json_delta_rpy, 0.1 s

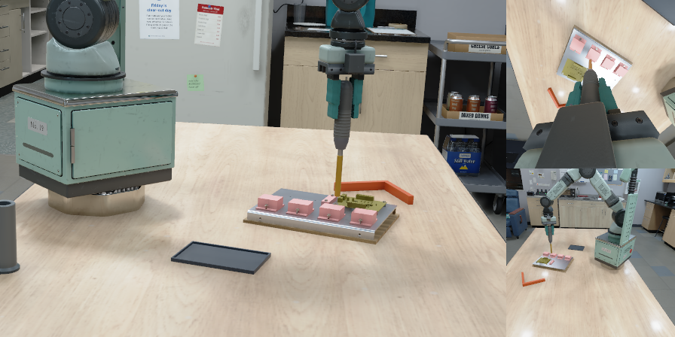R 393 294 230, -1 1 -100, -40 -91 0, 31. Camera 1439 -890 502, -71 66 -24, 67 74 4

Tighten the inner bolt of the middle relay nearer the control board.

{"arm": {"grip": 0.00}}
